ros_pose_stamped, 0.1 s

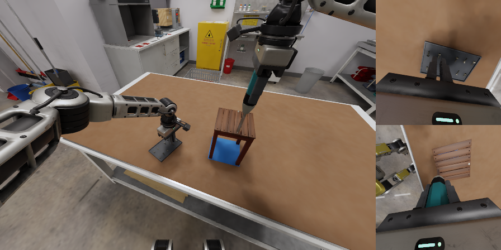R 423 -177 350, -1 0 -100, 96 -28 -1, 34. L 522 80 30, 0 0 -100, -80 61 0, 9. Base. Head 0 44. Camera 123 0 529, 72 0 -70, 0 -100 0
right_pose: {position: {x: 0.4234, y: -0.1770, z: 0.3504}, orientation: {x: -0.799, y: -0.602, z: 0.003, w: 0.005}}
right_gripper: {position: 0.0340}
left_pose: {position: {x: 0.5219, y: 0.0802, z: 0.0299}, orientation: {x: 0.444, y: -0.896, z: 0.001, w: 0.000}}
left_gripper: {position: 0.0087}
base: {forward: 0.0000, left: 0.0000, turn_left: 0.000}
head: {pan: -0.001, tilt: 0.770}

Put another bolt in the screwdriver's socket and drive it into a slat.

right_pose: {position: {x: 0.4233, y: -0.1768, z: 0.3519}, orientation: {x: -0.799, y: -0.601, z: 0.002, w: 0.004}}
right_gripper: {position: 0.0011}
left_pose: {position: {x: 0.5216, y: 0.0803, z: 0.0302}, orientation: {x: 0.444, y: -0.896, z: 0.001, w: 0.000}}
left_gripper: {position: 0.0094}
base: {forward: -0.0001, left: -0.0001, turn_left: -0.001}
